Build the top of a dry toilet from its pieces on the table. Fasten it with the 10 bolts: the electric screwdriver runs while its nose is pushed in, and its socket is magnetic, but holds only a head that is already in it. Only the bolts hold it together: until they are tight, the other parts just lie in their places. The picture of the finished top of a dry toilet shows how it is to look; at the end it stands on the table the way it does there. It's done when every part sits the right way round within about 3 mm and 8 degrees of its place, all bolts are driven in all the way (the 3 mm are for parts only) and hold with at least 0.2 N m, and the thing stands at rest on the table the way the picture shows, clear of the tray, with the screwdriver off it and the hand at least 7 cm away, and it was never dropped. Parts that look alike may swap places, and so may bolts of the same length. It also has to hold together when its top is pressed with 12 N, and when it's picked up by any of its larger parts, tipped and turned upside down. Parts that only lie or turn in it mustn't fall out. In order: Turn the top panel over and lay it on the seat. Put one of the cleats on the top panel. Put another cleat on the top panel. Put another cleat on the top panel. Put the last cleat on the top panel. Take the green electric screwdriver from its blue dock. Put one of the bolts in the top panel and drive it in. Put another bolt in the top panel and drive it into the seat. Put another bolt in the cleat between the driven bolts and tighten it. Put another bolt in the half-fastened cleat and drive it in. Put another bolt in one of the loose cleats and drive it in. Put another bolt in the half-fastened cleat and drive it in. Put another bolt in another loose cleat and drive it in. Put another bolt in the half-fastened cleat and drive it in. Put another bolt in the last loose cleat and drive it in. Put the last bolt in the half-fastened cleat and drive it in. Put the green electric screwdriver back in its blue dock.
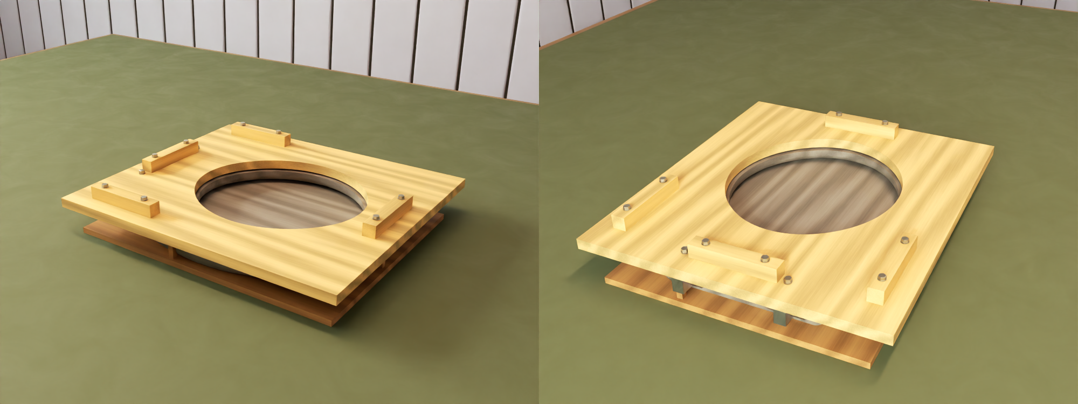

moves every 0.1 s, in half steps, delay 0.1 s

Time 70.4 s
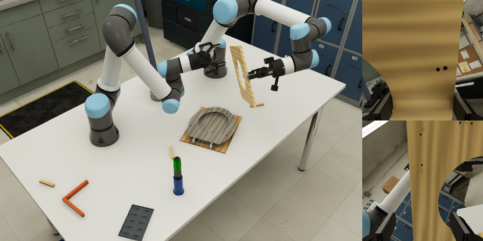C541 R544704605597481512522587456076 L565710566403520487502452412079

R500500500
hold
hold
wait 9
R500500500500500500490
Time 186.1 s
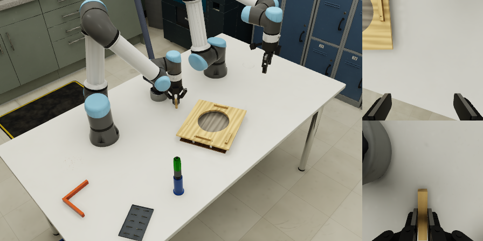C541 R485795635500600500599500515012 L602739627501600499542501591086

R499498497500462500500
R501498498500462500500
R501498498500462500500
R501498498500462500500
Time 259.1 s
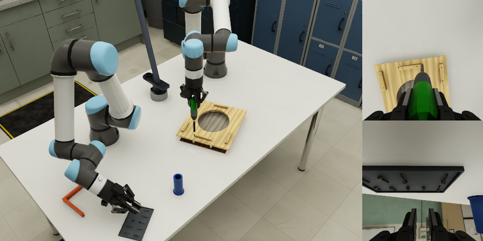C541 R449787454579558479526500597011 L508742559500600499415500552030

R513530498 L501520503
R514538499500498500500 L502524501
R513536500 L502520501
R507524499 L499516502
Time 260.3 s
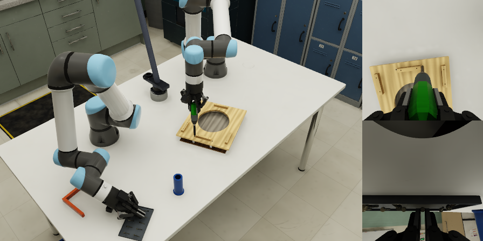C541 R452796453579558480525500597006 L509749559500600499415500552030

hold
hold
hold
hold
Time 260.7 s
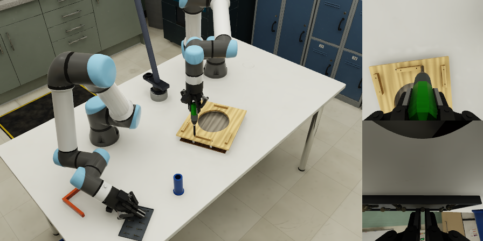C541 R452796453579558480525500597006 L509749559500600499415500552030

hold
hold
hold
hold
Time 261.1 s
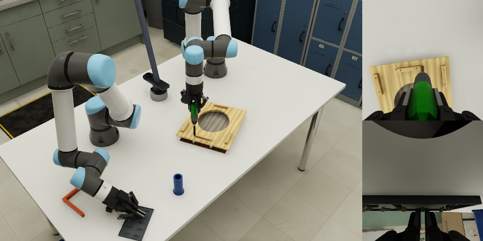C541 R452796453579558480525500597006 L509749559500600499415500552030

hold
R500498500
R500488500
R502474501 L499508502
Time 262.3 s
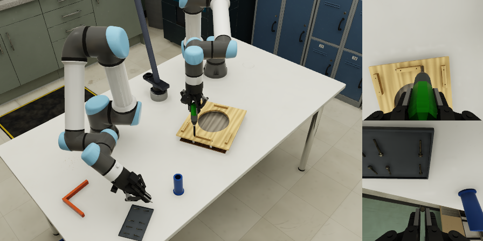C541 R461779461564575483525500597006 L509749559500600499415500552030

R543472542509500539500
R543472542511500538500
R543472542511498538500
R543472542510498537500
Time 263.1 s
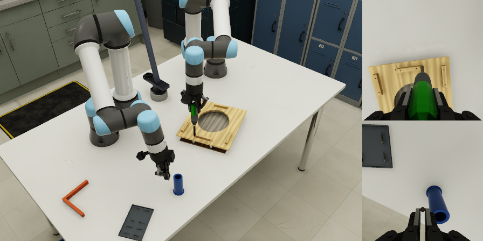C541 R482767481511599497523501597006 L509750559500600499415500552030

R564496555509498534500
R568500559509498534500 L502506501
R569506562509498534500 L502506501
R570512565510498533500
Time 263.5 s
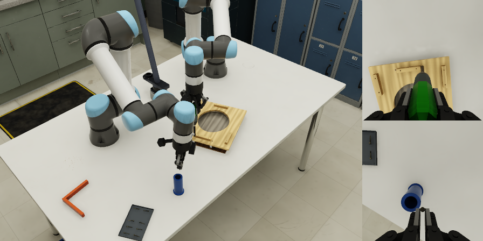C541 R496766494485599502522502597006 L509750559500600499415500552030

R571516566510500533500
R573516567508500532500 L499508502
R572516564508498532500
R564516557507498529500 L502508501
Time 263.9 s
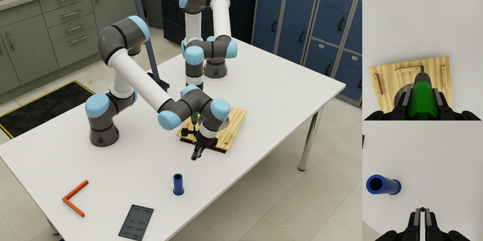C541 R509769506464593506521502598006 L509750560500600499415500552030

R540512535507500517500
L502508501
L500508500
hold
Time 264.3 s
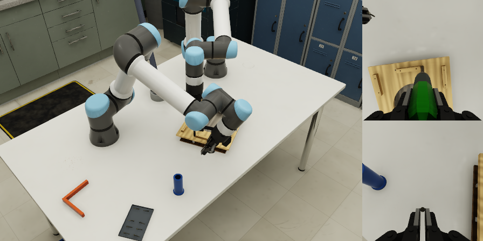C541 R518771515451587509520501598006 L509750560499600499415500552030

L500508500
R500500500 L500510500
R500500500
hold
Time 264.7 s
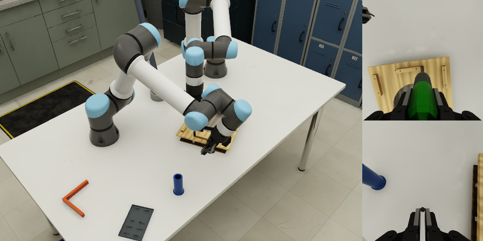C541 R518771515452587510520501598006 L509751559499600499415500552030

L499506502
hold
hold
hold
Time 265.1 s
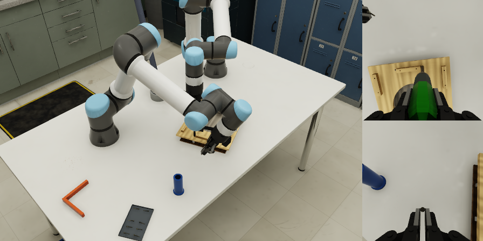C541 R518771514452587510520501598006 L509751559500600499415500552030

L500508500
hold
hold
L502508501
hold
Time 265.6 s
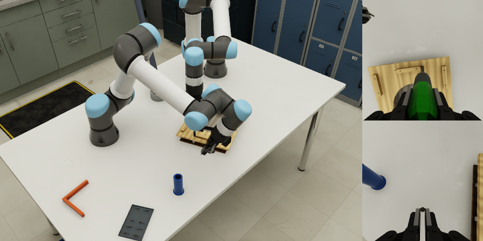C541 R518771514452587509520501598006 L509751559500600499415500552030

hold
L499508502
hold
hold
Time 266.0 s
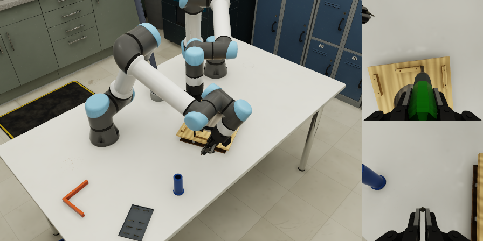C541 R518771514452587509520501598006 L509751559500600499415500552030

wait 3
L502500501
L501486503
L501472503
L501458503
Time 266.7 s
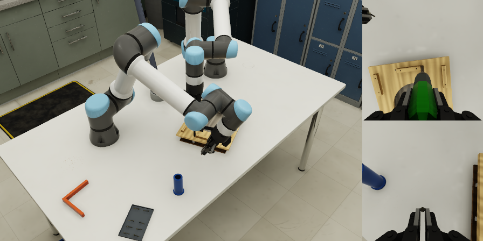C541 R518771514452587510520501598006 L509749560499600499415500552030

R503500506 L518458517
R508502518 L546468541
R516502538 L567476561
R524500561 L572478568
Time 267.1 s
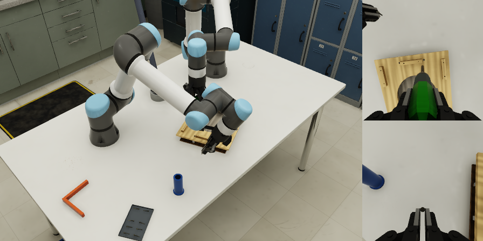C541 R519771517452587509520501598006 L516741566500600499415500552030

R531496578 L575482568
R534492584 L577486564502500501500
R537494588 L578488567
R536500585 L575484572
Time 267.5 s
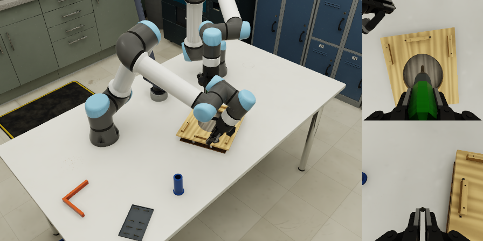C541 R526770534452587509520501598006 L532738580499600499415500553030

R531510573 L572484573
R523522554 L567486570
R514536528 L546492550
R508548511 L521494520
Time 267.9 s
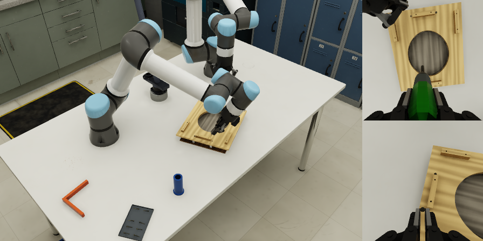C541 R532773548451587509520501598006 L547736596499600499415500553030

R501548503
R497536501 L498500499
R498520499
R500510500
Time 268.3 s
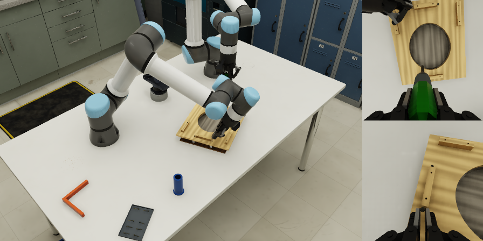C541 R532782549451587510520501598006 L548736597499600499415500552030

L500498500
hold
hold
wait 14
R503502499
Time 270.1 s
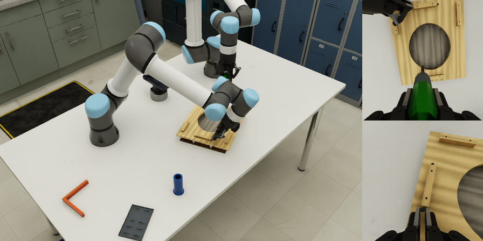C541 R532783549452587509520501598006 L548736597499600499415500552030

R502506501
R501506503
R501506503
R500504500
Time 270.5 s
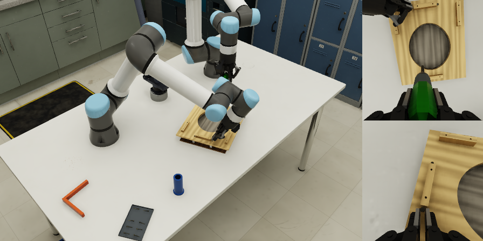C541 R533784549452587509520501598006 L548736597499600499415500552030

R500504500
hold
hold
hold
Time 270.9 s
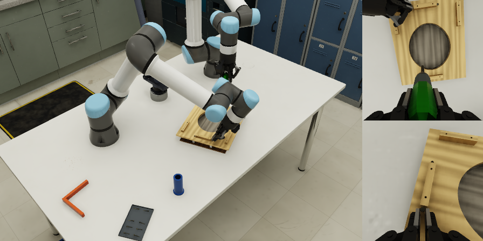C541 R533785549452587509520501598006 L548736597499600499415500552030

hold
hold
hold
hold
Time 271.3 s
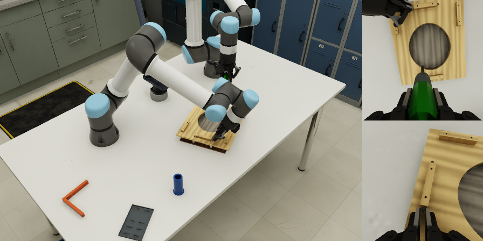C541 R533785549452587509520501598006 L548736597499600499415500552030

hold
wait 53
R500502500
R500504500
R498506499
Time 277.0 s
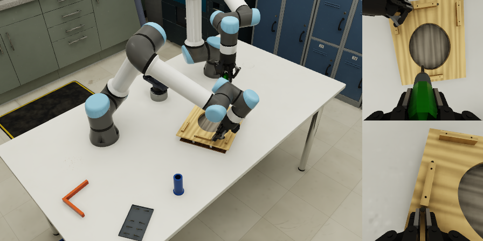C541 R533785549452587509520501598006 L548736597499600499415500552030

hold
R500502500
R500500500500500500514
R500500500500500500505
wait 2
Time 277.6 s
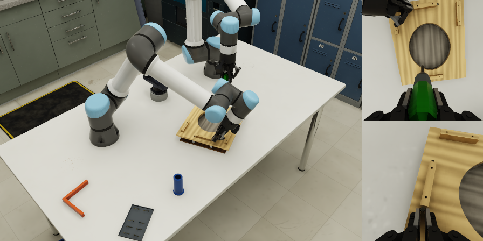C541 R533786549452587510520500598006 L548736597499600499415500552030

hold
hold
R500498500
R500488500
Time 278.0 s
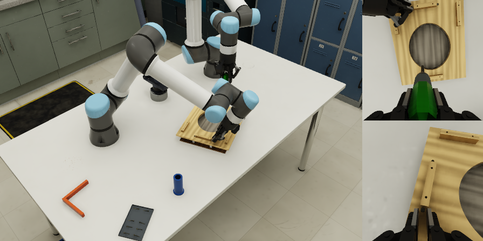C541 R533786549452587510520501598011 L548736597499600499415500552030

R502474501
R499456497498500499500
R491446491499500497509 L499498497
R470456463498500487500 L495498488
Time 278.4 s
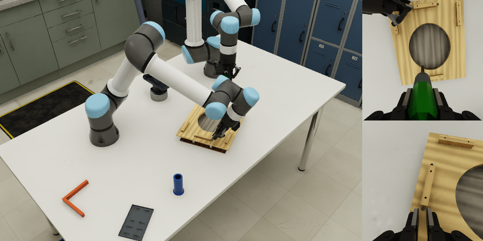C541 R532779549452587509520501598011 L548736597499600499415500552030

R447472438496500478500 L491500475
R437482423496500470500 L480502448
R436486420494498469500 L471502423
R433486418492498468500 L463504409
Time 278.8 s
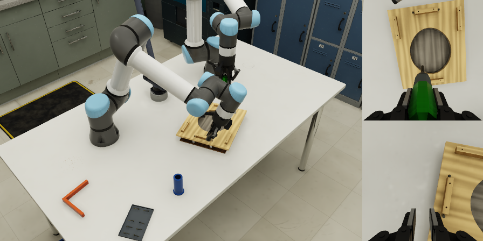C541 R521773535468595507520500598020 L545736589499600500415500552030

R432484420492498468500 L462502407
R432480420494498469500 L461502404
R433482418494500469500 L462500402
R435486417494500469500 L464500403
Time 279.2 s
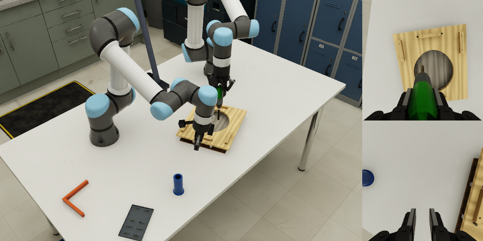C541 R507769518491600503519499598020 L537737568499600500415499552030

R434488417492498468500 L466502407
R433490418492498468500 L477516433
R430492419494500469500 L489526465
R431496422493500471500 L495520488
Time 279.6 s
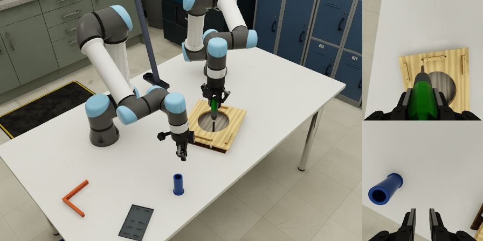C541 R494767502512599499518499598020 L531738552499600500415499552030

R433502423493498471500
R434512424494498469500 L500498500
R434520424494500469500
R433524423494500469500
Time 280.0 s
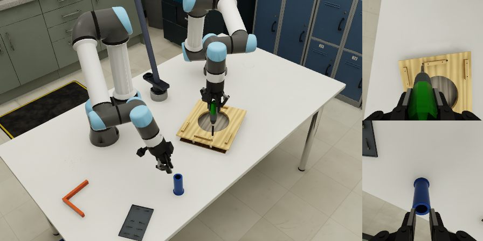C541 R480767485534594495517499599020 L530741550499600499415500553030

R432526420496500470500
R433524418496500470500
R434522419493500471500
R436524420493498471500
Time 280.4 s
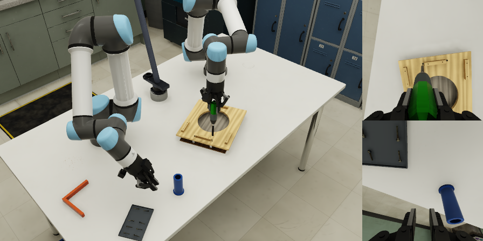C541 R465772467555583492516498599020 L530741550499600499415500552030

R436524420494498469500
R434526417495500468500
R433526418494500469500
R447534433494500477500
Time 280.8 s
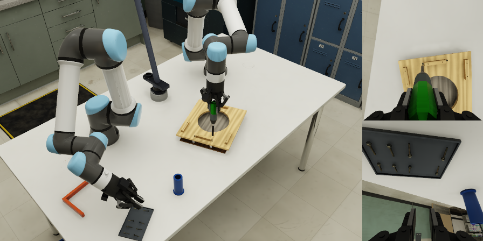C541 R449778447574566490515499599020 L530741550499600499415500552030

R471536457495500484500
R494538478499500490500
R506532494 L500498500
R507520499
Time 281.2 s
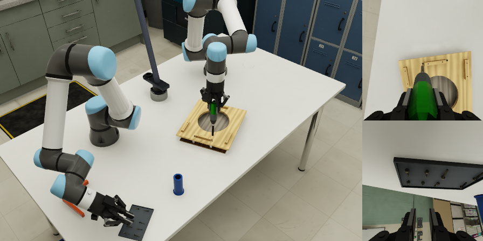C541 R444786439581557489514500599020 L530741550499600499415500553030

hold
R500500500
hold
hold
hold
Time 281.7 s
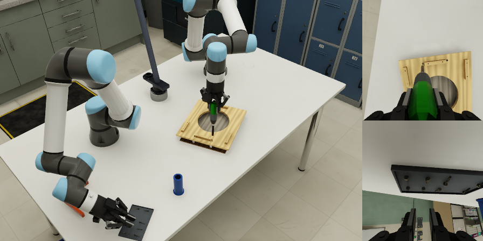C541 R444787439581558489514500599020 L530741550499600499415500552030

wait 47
R504506502500502500491 L498504499
R509518500 L496514498
R514530499500502500500 L496524498
R519540499 L498526499
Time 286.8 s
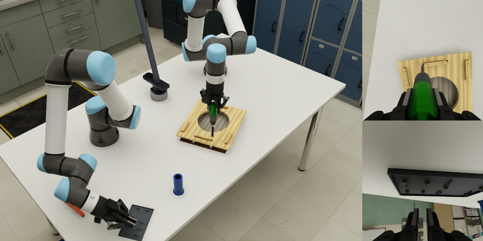C541 R446791439581558488515500599011 L530744550499600499415499552030

R518538501500502500500 L500520500
R509528500 L500514500
R500514500 L500510500
L499508502
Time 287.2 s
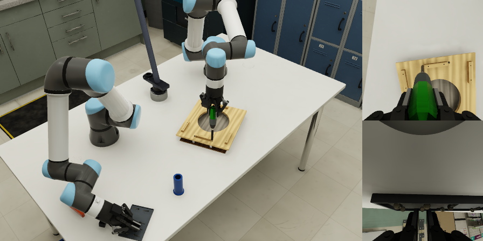C541 R448796439581558487516500599011 L530748550499600499415500552030

R500504500500500500489 L499510502
R499500502 L499514502
hold
R500504500
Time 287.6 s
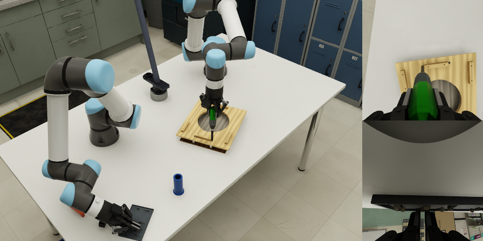C541 R448796439581558487516500599006 L530749550499600499415500552030

hold
hold
hold
hold
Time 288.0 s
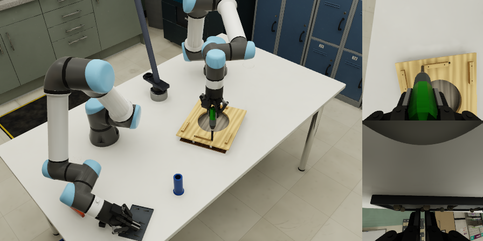C541 R448797439581557487516500599006 L530749550499600499415500552030

hold
hold
hold
hold
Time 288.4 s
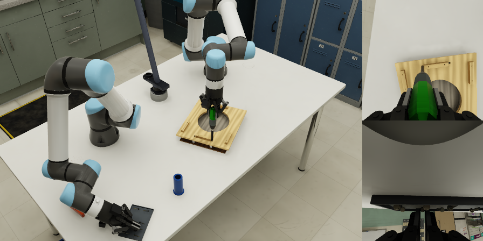C541 R448797439581557487516500599006 L530749550499600499415500552030

hold
hold
hold
hold
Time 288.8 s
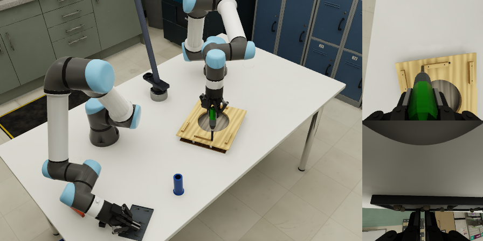C541 R448797439581557487516500599006 L530749550499600499415500552030

hold
hold
hold
hold
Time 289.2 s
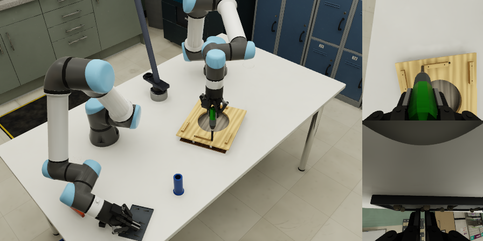C541 R448797439581557487516500599006 L530749550499600499415500552030

R501494498 L500508500
R501482498
R500462500499500502500
R500444504498498504500
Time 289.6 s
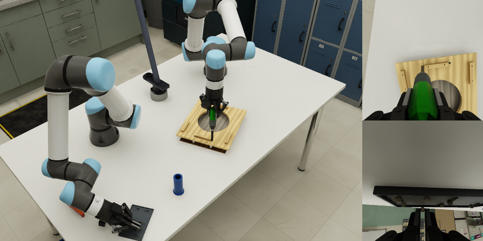C541 R448794439581558487516500599006 L530749550499600499415500552030

R503446515496494507500 L500508500
R508460527492488514500
R514476537490484519500
R517484543488480526500
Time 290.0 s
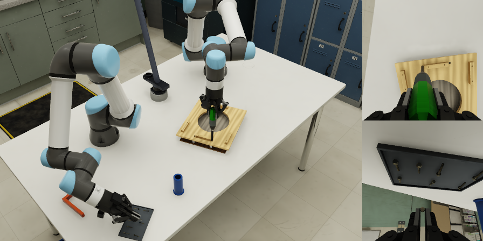C541 R449784443577563489510506599006 L530750550499600499415500552030

R520492547488480527500
R520492547485480528500
R518492546487480529500 L502508501
R519490544488480527500
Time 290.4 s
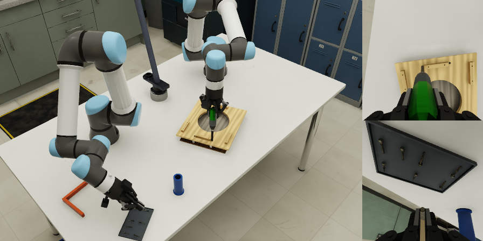C541 R454781455562578492491518598006 L530750550499600499415500552030

R519490544488478527500
R521488545488478527500
R521488545486480526500
R520488547485480528500 L500508500
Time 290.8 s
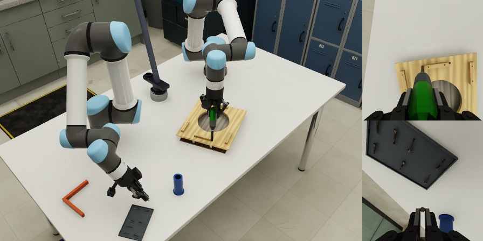C541 R458779464547588492471524593006 L530750550499600499415499552030

R518490546487480529500
R518490542488480527500 L498508499
R519492544488478527500
R520492547488478527500
